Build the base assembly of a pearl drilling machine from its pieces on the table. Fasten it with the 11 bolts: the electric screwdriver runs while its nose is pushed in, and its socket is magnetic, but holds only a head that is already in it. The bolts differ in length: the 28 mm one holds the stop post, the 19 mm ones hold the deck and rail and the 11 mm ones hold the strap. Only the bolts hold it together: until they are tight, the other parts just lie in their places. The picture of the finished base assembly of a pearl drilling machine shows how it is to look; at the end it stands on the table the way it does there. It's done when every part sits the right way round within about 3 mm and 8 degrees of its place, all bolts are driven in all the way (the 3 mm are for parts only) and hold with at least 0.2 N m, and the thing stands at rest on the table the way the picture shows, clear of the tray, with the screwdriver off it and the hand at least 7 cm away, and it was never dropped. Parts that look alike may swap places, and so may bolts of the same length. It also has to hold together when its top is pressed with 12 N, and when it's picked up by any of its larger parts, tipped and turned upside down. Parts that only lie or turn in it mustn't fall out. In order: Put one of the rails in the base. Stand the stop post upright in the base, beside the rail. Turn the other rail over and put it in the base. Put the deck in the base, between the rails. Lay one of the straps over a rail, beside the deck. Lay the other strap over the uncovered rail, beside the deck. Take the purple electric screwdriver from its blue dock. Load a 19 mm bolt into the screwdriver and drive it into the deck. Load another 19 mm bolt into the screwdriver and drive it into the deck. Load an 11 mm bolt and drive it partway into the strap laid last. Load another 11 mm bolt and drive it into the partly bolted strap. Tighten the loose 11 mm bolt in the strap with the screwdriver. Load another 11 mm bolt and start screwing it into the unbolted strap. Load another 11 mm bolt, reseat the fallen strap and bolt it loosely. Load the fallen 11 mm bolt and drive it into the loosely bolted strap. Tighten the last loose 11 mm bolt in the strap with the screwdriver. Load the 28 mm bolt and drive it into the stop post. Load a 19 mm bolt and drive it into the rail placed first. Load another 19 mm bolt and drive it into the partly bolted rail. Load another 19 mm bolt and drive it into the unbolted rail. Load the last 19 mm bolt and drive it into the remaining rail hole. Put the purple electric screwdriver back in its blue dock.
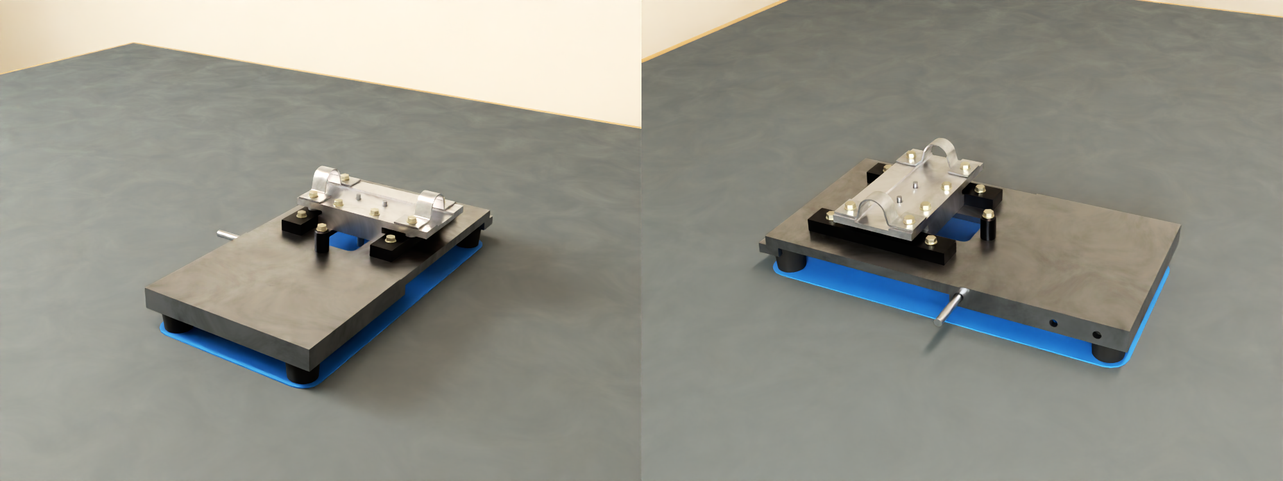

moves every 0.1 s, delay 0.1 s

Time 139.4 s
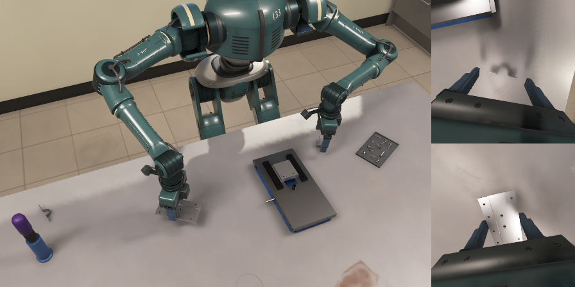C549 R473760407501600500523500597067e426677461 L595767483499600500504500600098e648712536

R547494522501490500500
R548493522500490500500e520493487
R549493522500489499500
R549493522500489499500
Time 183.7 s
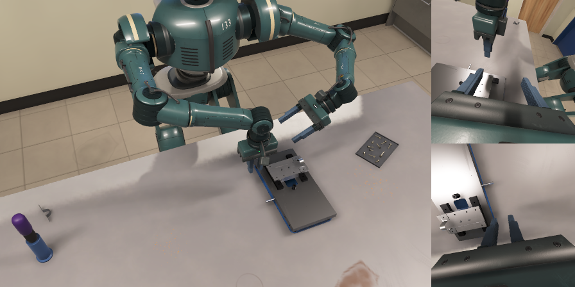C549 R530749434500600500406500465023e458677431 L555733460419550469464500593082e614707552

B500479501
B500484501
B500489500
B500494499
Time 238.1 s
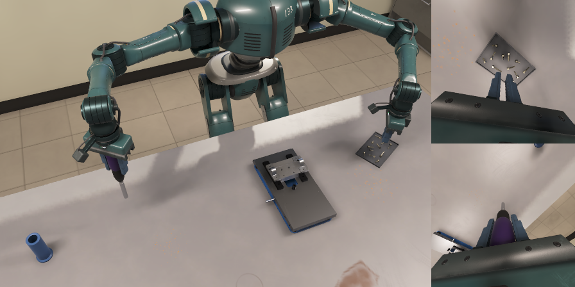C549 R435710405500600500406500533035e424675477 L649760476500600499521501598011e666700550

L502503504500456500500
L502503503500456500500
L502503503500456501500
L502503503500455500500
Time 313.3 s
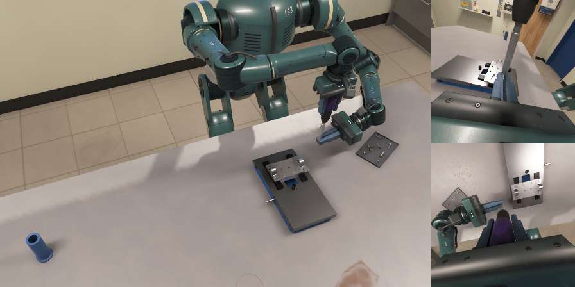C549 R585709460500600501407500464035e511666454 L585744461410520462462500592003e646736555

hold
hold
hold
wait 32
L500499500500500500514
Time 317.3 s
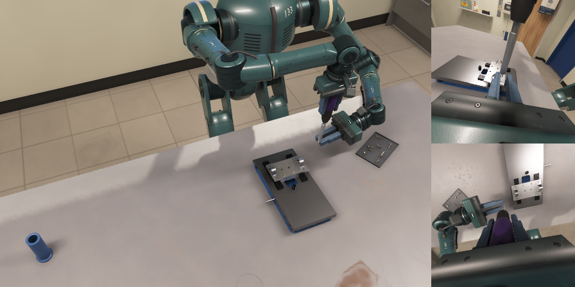C549 R585709460500600500407500464035e512666454 L585744461410520462462500592013e646736556

R497499500 L505500501
R493497497 L512502504
R488496494 L520503507501500495500
R483496491 L527505510502501488500
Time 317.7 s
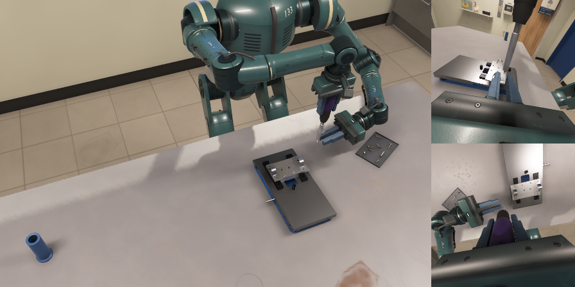C549 R583709460500600501407501464035e510666453 L588744461410521462461500592013e646736556

R475497485 L536509511503502479500
R466500479 L545514511504504470503
R462504474 L552517512506506464500
R463507472 L554518513507507461495
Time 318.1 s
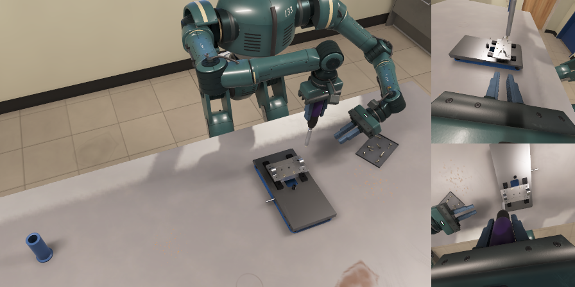C549 R571709452500600501407501464035e499667450 L605749466422553468467509594016e656726559

R464511472e465505496 L555520513508508461500
R466515472 L557522513510509461500e508481487
R472517475 L555522513510509464500
R479518480 L549522512510509468500
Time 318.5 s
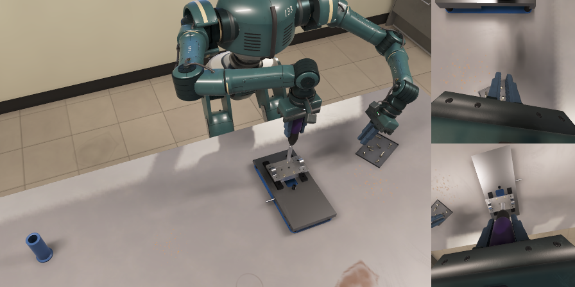C549 R556715440500600501407501464035e484670448 L629758472462591485486511598011e662714555

R486516487 L540521510509508473500
R492514493 L530522507508506479500
R497511498 L519519504505504487500
R499509500 L509516502502502494500
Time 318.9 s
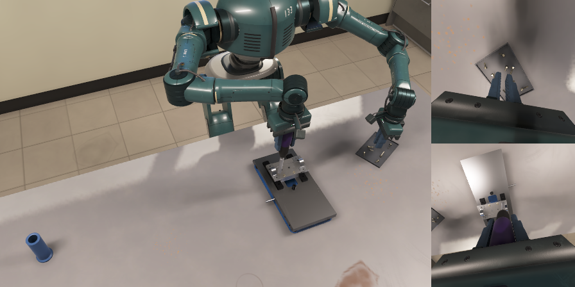C549 R551722435500600501407501464035e478675448 L645767475496600499498501600011e662712550

R500505501 L503510501501501498500
hold
R500499500
hold
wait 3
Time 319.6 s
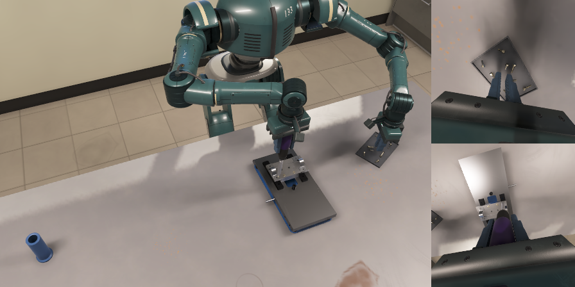C549 R551724435500600501407501464035e477676448 L647771476499600500500500600011e661713549

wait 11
R499501502
R498503504
R498504503
R499503502
R500502501
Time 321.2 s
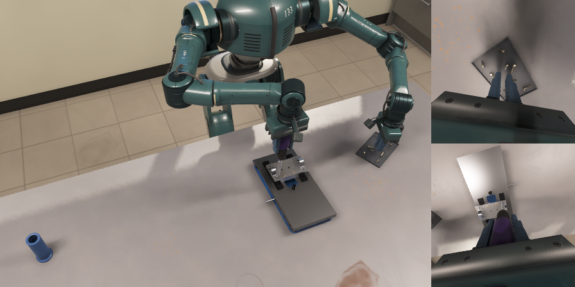C549 R550726436500600501407500464035e476677448 L647771476499600500500500600011e661713549

R500501500
R500501500
R500501500
R500501500
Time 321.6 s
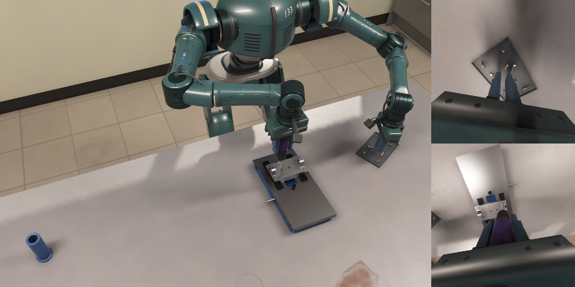C549 R550727436500600501407500464035e476677448 L647771476499600500500500600011e661713549

R500501500
R500502500
R500502500
R500501500
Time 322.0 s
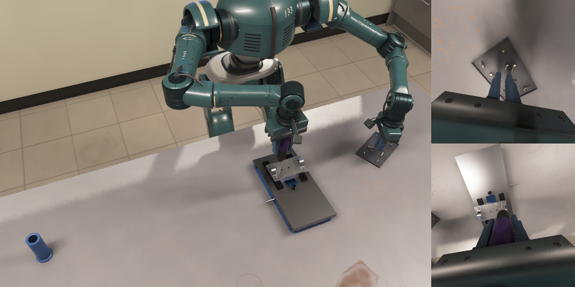C549 R550728436500600501407501464035e476678448 L647771476499600500500500600011e661713549

hold
hold
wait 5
R500501501
R500503501
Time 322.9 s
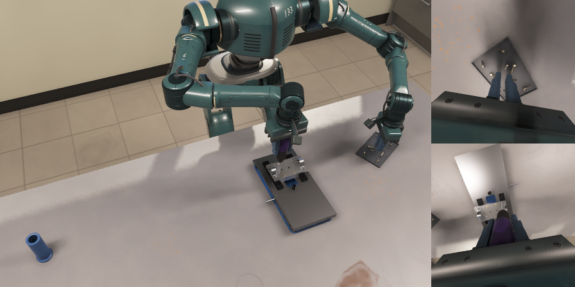C549 R550728436500600501407501464035e476678448 L647771476499600500500500600011e661713549

R500504501
R500506501
hold
hold
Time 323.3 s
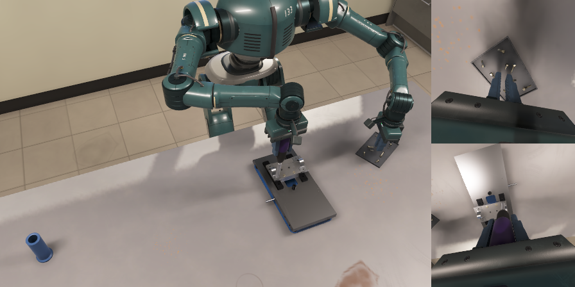C549 R550729436500600500407500464035e476678448 L647771476499600500500500600011e661713549

R499504501
hold
hold
hold
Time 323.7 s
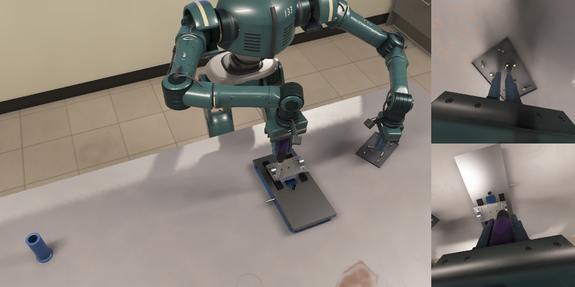C549 R550729437501600500407500464035e476678448 L647771476499600500500500600011e661713549

hold
hold
hold
hold
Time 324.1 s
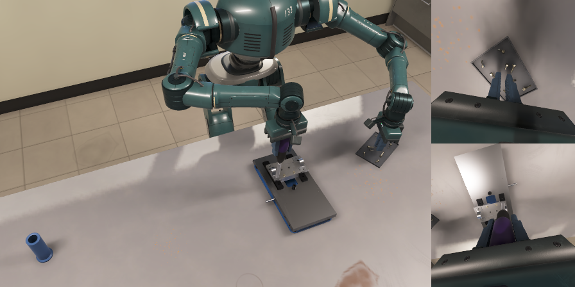C549 R550729437501600500407501464035e476679448 L647771476499600500500500600011e661713549

hold
hold
hold
hold
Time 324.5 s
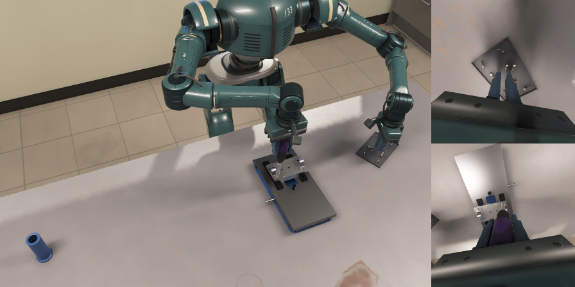C549 R550729436501600500407501464035e476679448 L647771476499600500500500600011e661713549

hold
hold
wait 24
L498502500500502499500
L496503499500504499500
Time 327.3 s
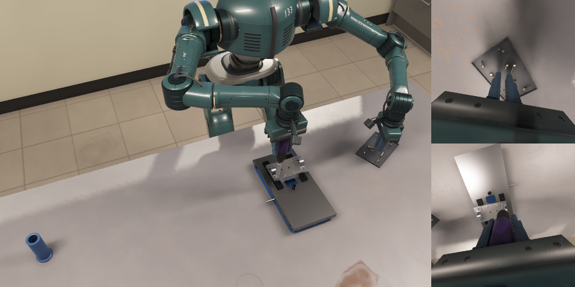C549 R550729436501600500407501464035e476679448 L647771476499600500500500600011e661713549

L495503499500505500500
L495503500500504501500
L497505500500503500500
L499506500500501500500
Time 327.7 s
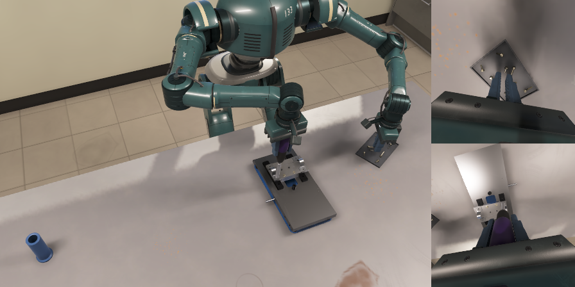C549 R550729436501600500407501464035e476679448 L645772476499600500506500600011e661713549

L500506501
L500506501
L500505500
L500505499
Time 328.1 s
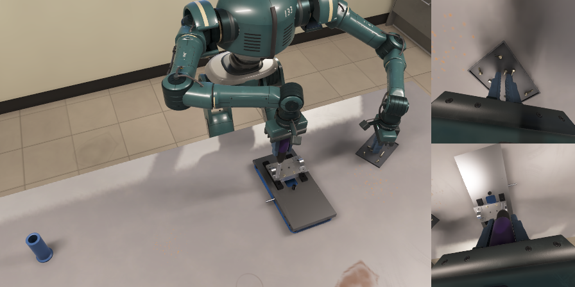C549 R550729437501600500407501464035e476679448 L645774476499600500507500600011e661714549

R500499500500500500500 L500499500
hold
R500501500
hold
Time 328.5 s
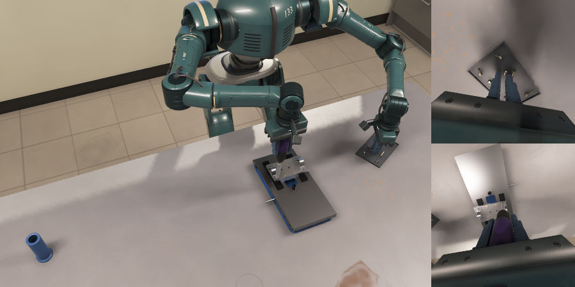C549 R550729436501600500407501464035e476678448 L645775476499600500507500600011e661714549

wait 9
L500501500
hold
L500501502
L499500503500500500509
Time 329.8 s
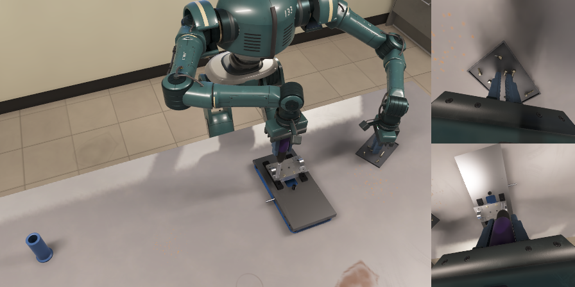C549 R550729437501600500407500464035e476678448 L645775476499600500507500600011e661714549

hold
L500500501
hold
hold
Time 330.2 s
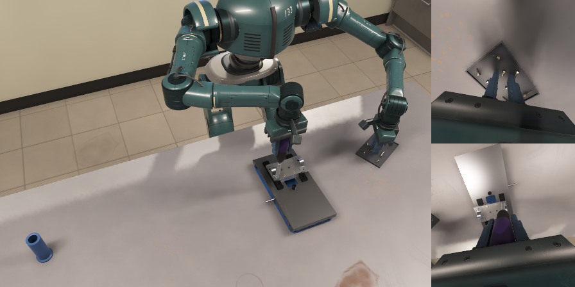C549 R550729437501600500407501464035e476678448 L645775477499600500507500600020e661714550

L500497500
L501495500
L503494499
L505494499500500500491
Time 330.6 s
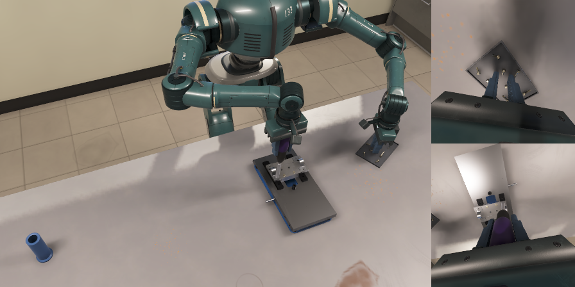C549 R550729437501600500407501464035e476678448 L645774477499600500507500600020e661713550

L506494499
L505495499
L503497499
L501499500
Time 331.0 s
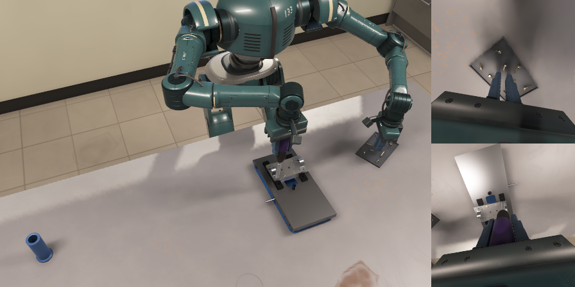C549 R550729437501600500407501464035e476678448 L647771476499600500507500600011e662712550

hold
hold
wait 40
L498501500
L496502500
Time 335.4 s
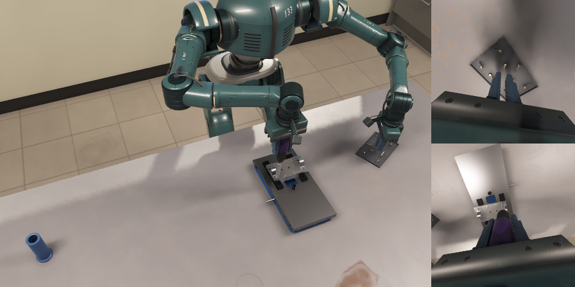C549 R550729437501600500407501464035e476678448 L647771476499600500507500600011e662712550

L495503500
L495503500
L496504500
L498505500
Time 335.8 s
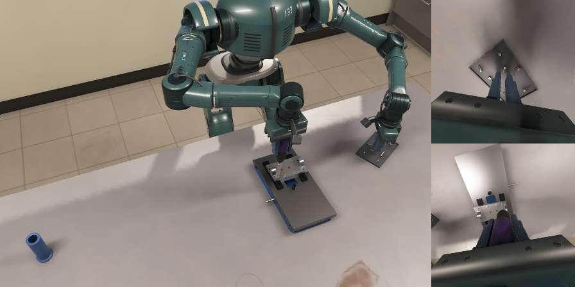C549 R550729437501600500407501464035e476678448 L645772476499600500507500600011e661713550

L500506500
L500506500
L500506499
L500505499
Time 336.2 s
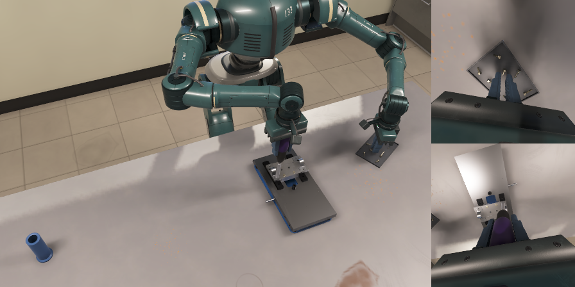C549 R550729437501600500407501464035e476678448 L645774476499600500507500600011e661714550

L500505499
L500504500
R500499500 L500500500
hold
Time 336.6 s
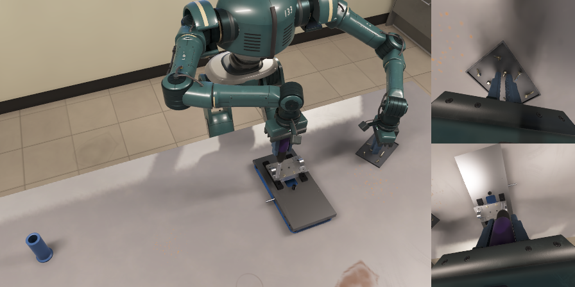C549 R550729437501600500407501464035e476678448 L645776476500600500506500600011e661714550

hold
hold
hold
hold
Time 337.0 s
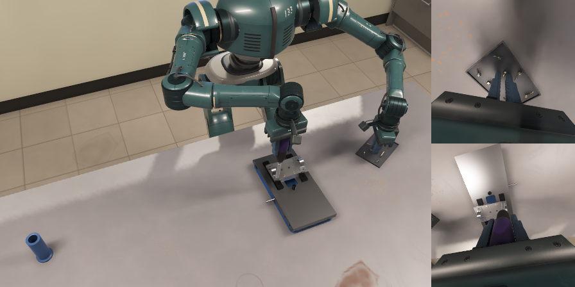C549 R550729437501600500407501464035e476678448 L645776476499600500507500600011e661714550

hold
hold
hold
L500500500500500500489
